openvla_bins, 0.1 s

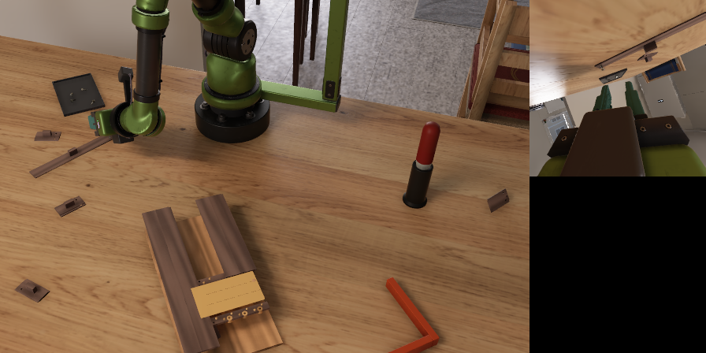R -346 -119 1300, -58 -6 81, -80 23 -56, 28. Camera 856, 1 -74 -68

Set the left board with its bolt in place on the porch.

125 128 125 109 136 136 76
